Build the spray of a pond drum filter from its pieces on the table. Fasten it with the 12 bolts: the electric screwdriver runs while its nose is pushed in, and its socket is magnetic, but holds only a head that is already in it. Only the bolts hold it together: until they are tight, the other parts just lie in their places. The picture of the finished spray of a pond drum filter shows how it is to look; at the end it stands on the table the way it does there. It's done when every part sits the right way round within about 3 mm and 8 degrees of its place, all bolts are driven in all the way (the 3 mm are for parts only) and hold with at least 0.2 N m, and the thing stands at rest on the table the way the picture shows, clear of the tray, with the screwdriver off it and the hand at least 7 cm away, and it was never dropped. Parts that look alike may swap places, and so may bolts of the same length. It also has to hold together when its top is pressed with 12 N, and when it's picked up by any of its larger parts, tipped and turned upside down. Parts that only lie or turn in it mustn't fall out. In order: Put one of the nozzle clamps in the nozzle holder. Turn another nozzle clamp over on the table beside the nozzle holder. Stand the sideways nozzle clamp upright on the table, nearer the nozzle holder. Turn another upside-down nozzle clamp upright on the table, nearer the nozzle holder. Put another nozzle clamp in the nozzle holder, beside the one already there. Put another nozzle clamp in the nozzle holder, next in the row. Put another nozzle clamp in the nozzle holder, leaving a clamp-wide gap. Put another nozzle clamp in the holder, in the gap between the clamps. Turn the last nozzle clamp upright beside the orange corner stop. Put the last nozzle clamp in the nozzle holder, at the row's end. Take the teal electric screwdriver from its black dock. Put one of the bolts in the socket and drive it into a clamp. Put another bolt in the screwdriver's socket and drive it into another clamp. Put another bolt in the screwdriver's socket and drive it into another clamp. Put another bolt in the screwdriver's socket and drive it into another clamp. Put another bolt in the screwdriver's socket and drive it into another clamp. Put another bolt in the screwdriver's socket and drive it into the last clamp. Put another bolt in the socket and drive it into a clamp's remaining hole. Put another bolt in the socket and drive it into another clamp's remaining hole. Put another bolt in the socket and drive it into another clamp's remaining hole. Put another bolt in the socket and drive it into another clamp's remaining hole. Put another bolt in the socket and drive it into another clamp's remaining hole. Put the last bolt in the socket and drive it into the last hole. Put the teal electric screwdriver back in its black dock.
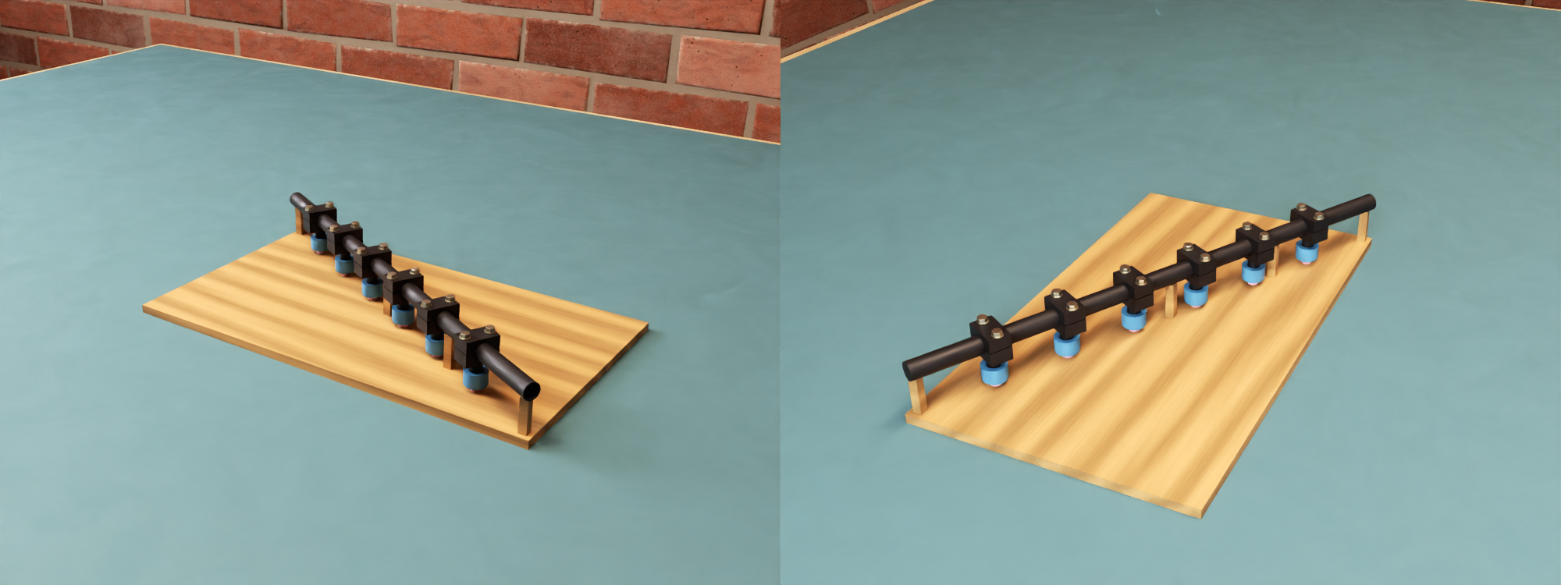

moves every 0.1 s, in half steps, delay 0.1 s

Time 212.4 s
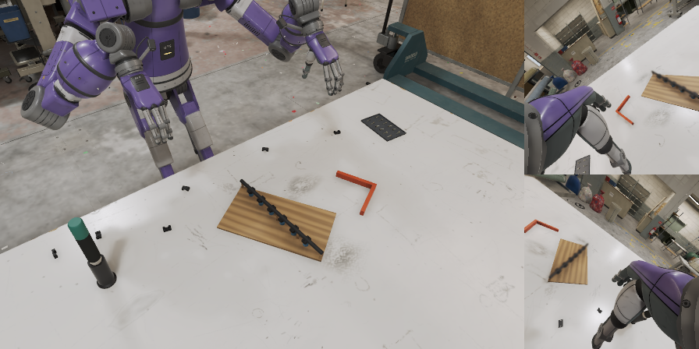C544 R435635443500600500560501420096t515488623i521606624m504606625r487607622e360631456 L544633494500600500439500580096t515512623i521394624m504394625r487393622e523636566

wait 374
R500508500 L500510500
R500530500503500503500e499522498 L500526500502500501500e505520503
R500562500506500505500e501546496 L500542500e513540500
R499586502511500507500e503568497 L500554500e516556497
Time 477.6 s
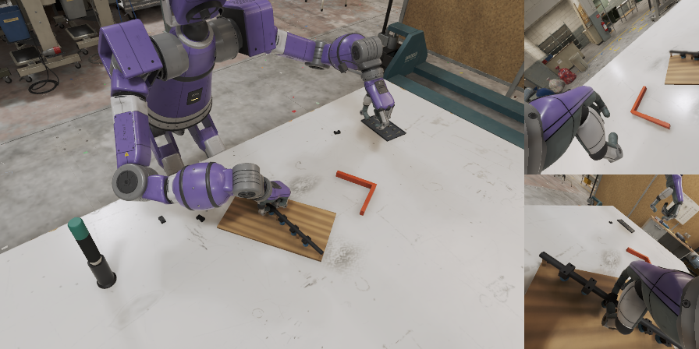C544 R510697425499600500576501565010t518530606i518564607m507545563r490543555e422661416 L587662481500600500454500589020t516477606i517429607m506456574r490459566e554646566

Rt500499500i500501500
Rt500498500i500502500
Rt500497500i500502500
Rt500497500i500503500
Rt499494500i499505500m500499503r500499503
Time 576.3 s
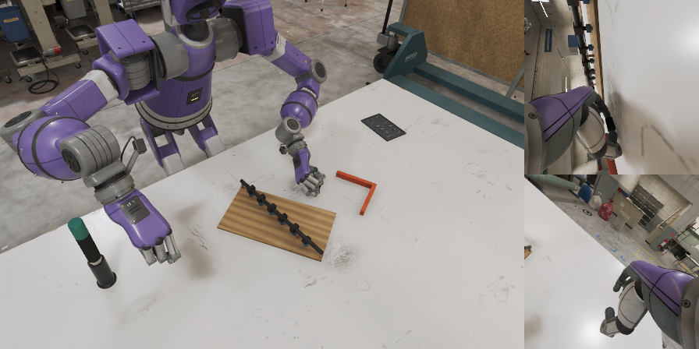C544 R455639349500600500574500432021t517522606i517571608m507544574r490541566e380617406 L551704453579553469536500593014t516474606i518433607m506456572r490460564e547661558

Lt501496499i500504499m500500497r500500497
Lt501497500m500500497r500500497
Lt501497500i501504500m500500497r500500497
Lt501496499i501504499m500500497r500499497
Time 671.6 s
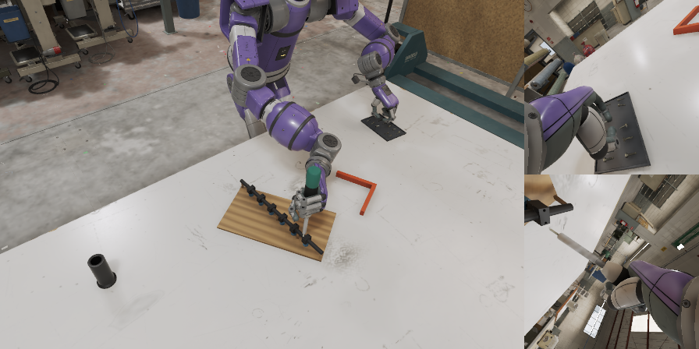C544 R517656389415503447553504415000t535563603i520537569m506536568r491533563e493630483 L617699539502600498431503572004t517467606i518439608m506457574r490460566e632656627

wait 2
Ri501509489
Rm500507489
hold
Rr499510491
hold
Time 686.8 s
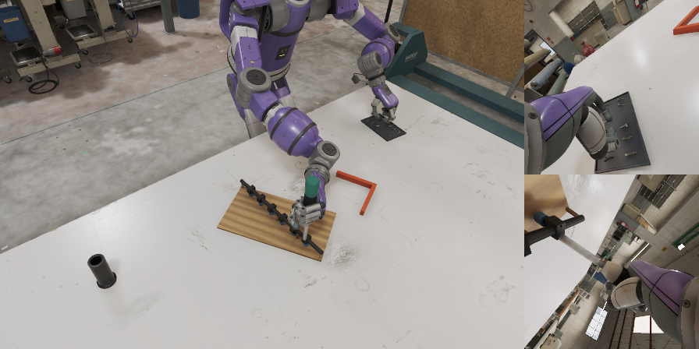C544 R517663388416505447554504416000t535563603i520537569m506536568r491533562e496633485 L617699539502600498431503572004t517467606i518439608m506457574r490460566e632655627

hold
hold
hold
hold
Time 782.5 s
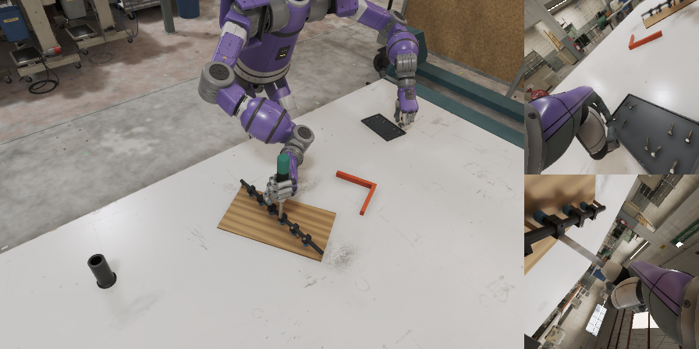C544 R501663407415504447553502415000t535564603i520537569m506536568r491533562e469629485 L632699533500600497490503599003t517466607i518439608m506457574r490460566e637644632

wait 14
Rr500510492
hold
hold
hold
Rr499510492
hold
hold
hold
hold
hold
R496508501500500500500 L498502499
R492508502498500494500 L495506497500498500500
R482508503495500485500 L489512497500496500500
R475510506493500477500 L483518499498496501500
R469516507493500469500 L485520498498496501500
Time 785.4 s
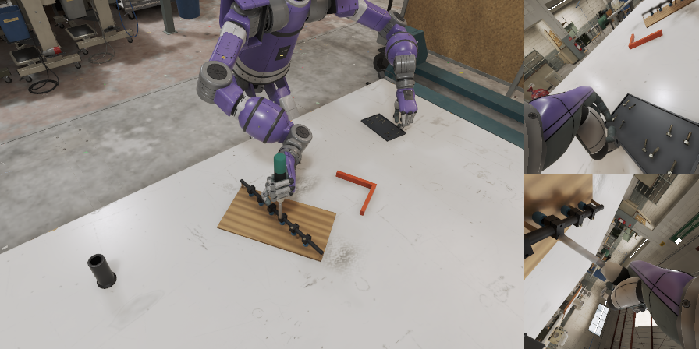C544 R500664408416509447553498415000t535564603i520537569m506536568r491533562e467629486 L631700532500600497489503599003t517466607i518439608m506457574r490460566e637645632

R467520508491500465500 L489520499500496500500
R469522507492500467500 L495516497
R473522506493502471500m499507489 L498512499
R478516505493500477500 L500508500
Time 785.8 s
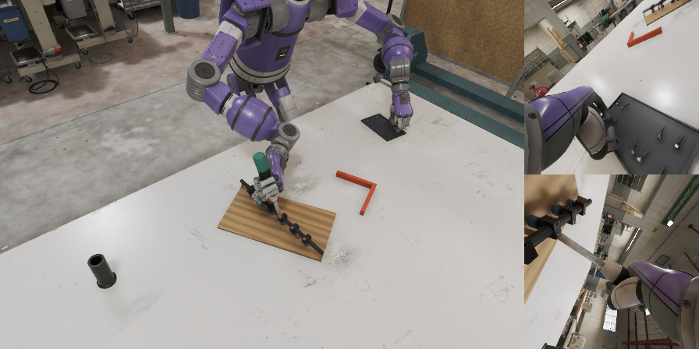C544 R493667409420525446550481416000t535564603i520537569m506536568r491533562e459629489 L628704532500600497486503599003t517466607i518439608m506457574r490460566e635648631

R487506504496500487500r499510492
R490492503498500494500m500507490
R488478502
R488470502e486482502
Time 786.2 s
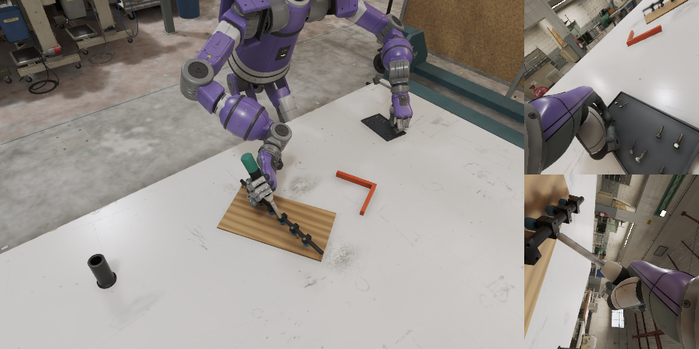C544 R490669410423533446547473416000t535564603i520537569m505536568r491533562e454629491 L628705532500600497486503599003t517466607i518439608m506457574r490460566e635648631

R490474501
R492484500
R498494501
hold
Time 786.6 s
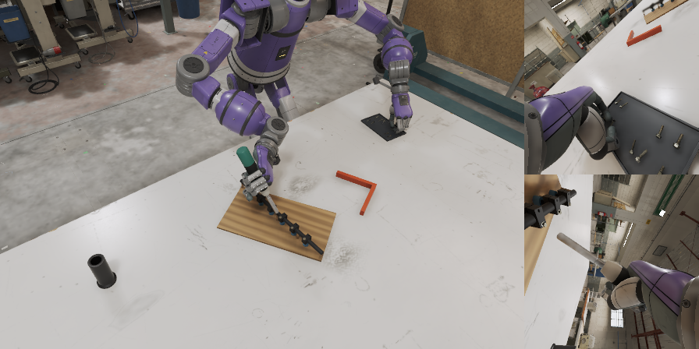C544 R487665410423532445548473416000t535564603i520537569m505536568r491533562e452627491 L628705532500600497487503599003t517466607i518439608m506457574r490460566e635648631

Rm501507490
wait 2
L500502500
Rm500507490
L500504500
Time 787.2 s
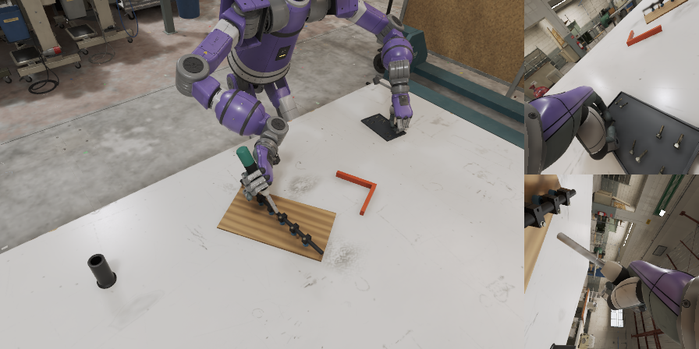C544 R487664410423532445547473416000t535564603i520537569m506536568r491533562e452627491 L628705532500600497487503599003t517466607i518439608m506457574r490460566e635648631

L500504500
hold
L500504500
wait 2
Lt501501500
hold
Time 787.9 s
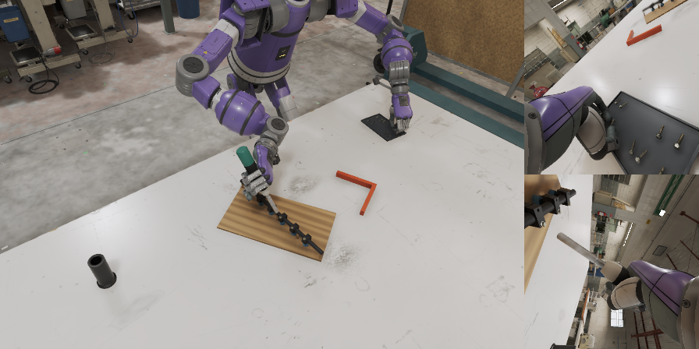C544 R487664410423532445547473416000t535564603i520537569m506536568r491533562e452627491 L628705532500600497487503599003t517466606i518439608m506457574r490460566e635649631

hold
hold
Lt500497499i500503499m500500499r500500499
Lt500494498i500505498m500500497r500500497
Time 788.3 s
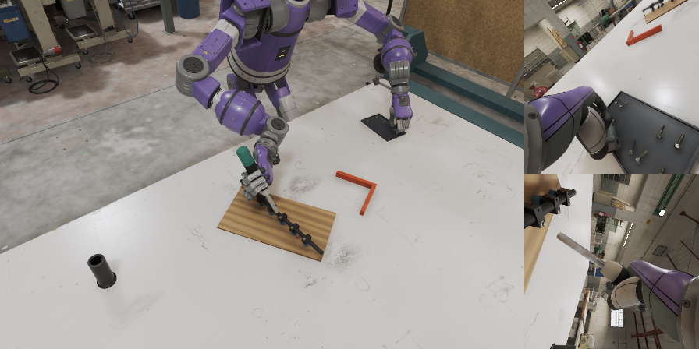C544 R487664410423532445547473416000t535564603i520537569m506536568r491533562e452627491 L628705532500600497487503599003t518466606i518440608m506457574r490460566e635649631

Li501505498
Rm499507491 Lm500500497r500500497
Lt500498500m500500497r500500497
L501502502i500501500m500500497
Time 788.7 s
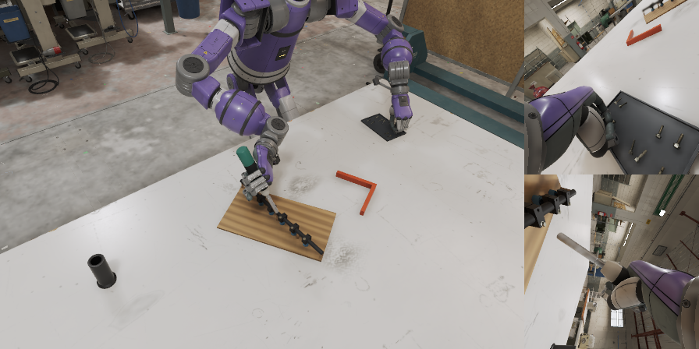C544 R487664410423532445547473416000t535564603i520537569m505536568r491533562e452627491 L628706532500600497487503599000t518461604i519445605m507457570r490460562e635649631

L499502504t500498500i500502500m500500497r500500497
L500500506m500500497
L498500507t500497499i500502500m500500497r500499497
Rm500507490 L500502506i500503500m500500497
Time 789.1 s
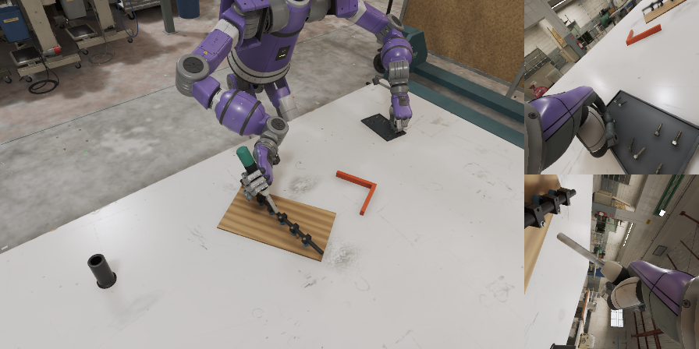C544 R487664410423532445547473416000t535564603i520537569m505536568r491533562e452627491 L628706533500600497486503599000t518460605i519446606m507457566r490460559e635648632

Lm500499498r500499498
Rr498510492 L501502502t500499500i500501500r500499499
Lm500499501r500499500
Ri501509488m501507490 Li500501500r500500501
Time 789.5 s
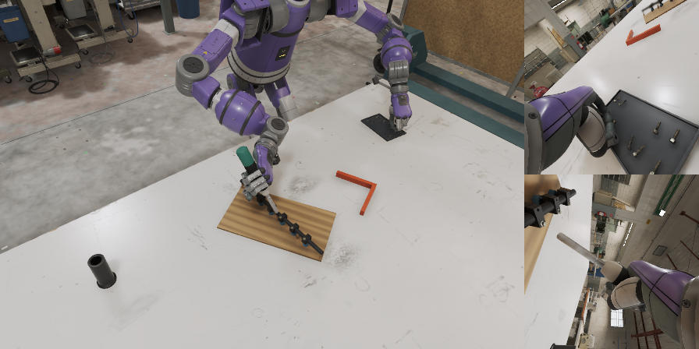C544 R487664410423532445547473416000t535564603i520537569m505536568r490533562e452627491 L628706533500600497487503599000t518460605i519446606m507456564r490458557e635648633

Lt500498499i500502499m500500502
Rr499510492 L498500501r500500501
Lr500500501
Li500502500
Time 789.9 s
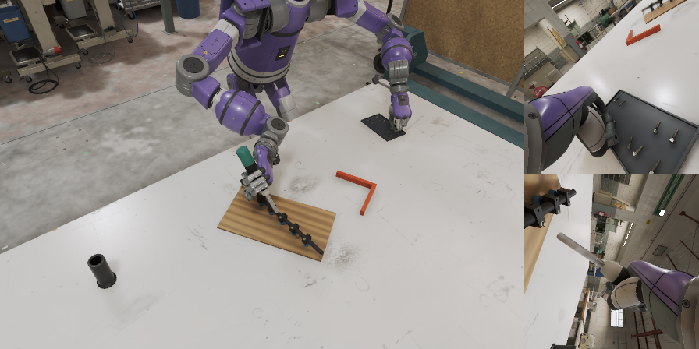C544 R487665410423532445547473416000t535564603i520537569m506536568r490533562e452627491 L628705533500600497487503599000t518460605i519446606m507456566r490458558e635648633

Rr500510492
hold
Lm500500501
L502498499
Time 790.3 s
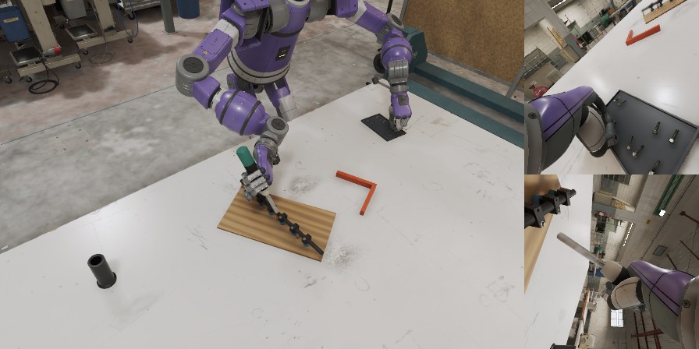C544 R487664410423532445547473416000t535564603i520537569m506536568r491533562e452627491 L628705533500600497487503599000t518460605i519446607m507456566r490458559e635648633

Rm500507490 L502492499
L500486500i500503499
L500482500t500497499
L500480500i501503498m500500499r500500499
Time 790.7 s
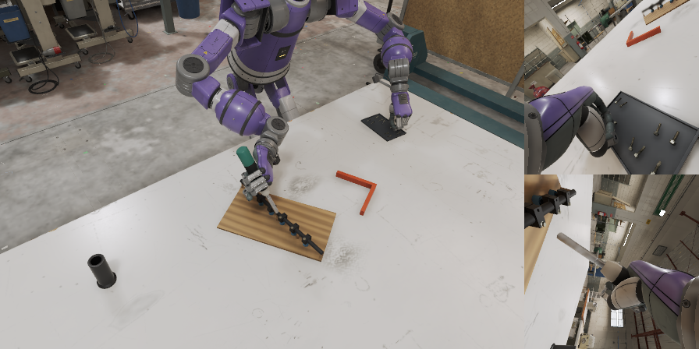C544 R487664410423532445547473416000t535564603i520537569m506536568r491533562e452627491 L628704533500600497487503599000t518460605i519447607m507456566r490458559e635647633

L500480500t501495498i501504497m500500498r500499499
L501488502m500500497r500499498
Lm500499498
L500500500
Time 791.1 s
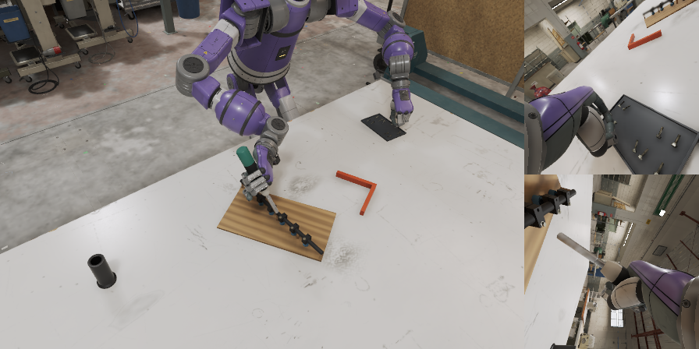C544 R487664410423532445547473416000t535564603i520537569m506536568r491533562e452627491 L628700533501600497486503599000t518459605i519446607m507456564r490457557e636646633

Lm500499499r500500499
Rm499507490r499510492 Lm500500499
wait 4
Rm500507490
hold
hold
R506500506501498498500 L500498500
R514502512503498495500 L501494498501500502500
R525508521504494493500m501507490 L504490493499498504500i501505497
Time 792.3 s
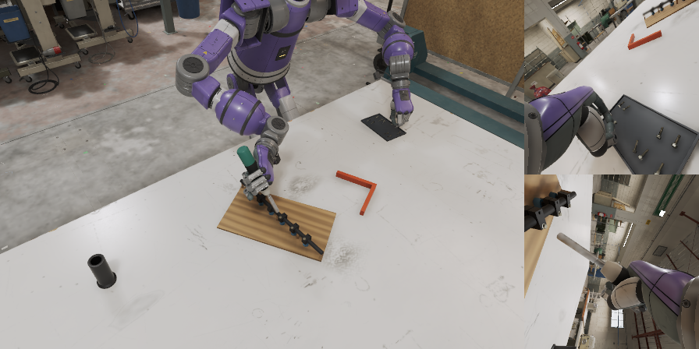C544 R488665411423533445548473417000t535564603i520537569m505536568r491533562e451627491 L628700533500600497487503599000t518459605i519446607m507455563r490457556e636646633

R541512531505490488500 L506490486500494508500t501496499
R555516544508488485500 L510492478500492515500
R566520553509486483500e511504495 L514492471499490517500
R574524557509484483500 L517494466498488521500
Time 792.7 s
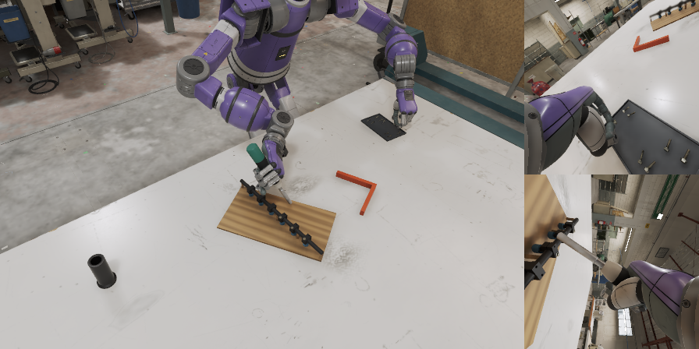C544 R498668418431542441552472419000t535564603i520537569m506536568r491533562e452628491 L629698529492600497482502598000t518459606i519446607m507455563r490457556e636647630

R573524555509484481500r498510491 L516498464499486525500
R572524557511482480500m500507490 L517500459499484525500
R572522557511482480500e517510495 L515500460499484523500
R574524559511482480500r499510492 L507500462499484525500
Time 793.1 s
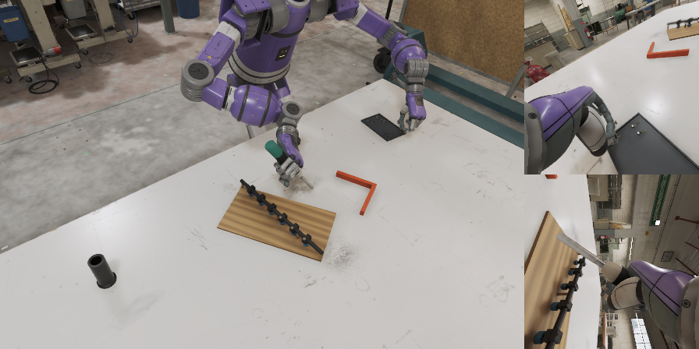C544 R514674430445554436558469424000t535564603i520537569m506536568r490533562e455630490 L632698521475597495472498596000t518459606i519446607m507455563r490457556e636651623

R577524560511484482500 L497500463499484525500
R574524559511484482500 L481500466499486523500
R574524557511482480500e528518496 L468502470499486523500
R571524556511482480500 L453502477499486523500
